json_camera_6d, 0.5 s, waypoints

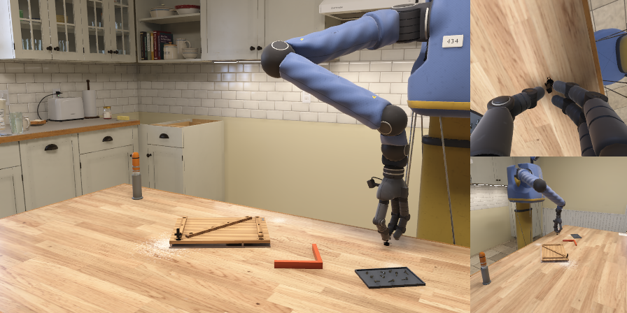R 476 234 1311, 0 98 19, 82 -11 56, 13, tips 0 -19 177, 15 17 178, -15 17 178. Base. Camera 523, 0 -98 -19
{"arm": {"position": [0.476, 0.234, 1.311], "rotation": [-0.569, -0.152, 0.809, 0.823, -0.108, 0.558], "gripper": 0.013, "thumb": [0.000, -0.019, 0.177], "index": [0.015, 0.017, 0.178], "middle": [-0.015, 0.017, 0.178]}, "base": [0.000, 0.000, 0.000]}

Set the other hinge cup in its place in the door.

{"arm": {"position": [0.476, 0.234, 1.311], "rotation": [-0.568, -0.151, 0.809, 0.823, -0.108, 0.558], "gripper": 0.000, "thumb": [0.000, -0.009, 0.177], "index": [0.015, 0.008, 0.178], "middle": [-0.015, 0.006, 0.178]}, "base": [0.000, 0.000, 0.000]}
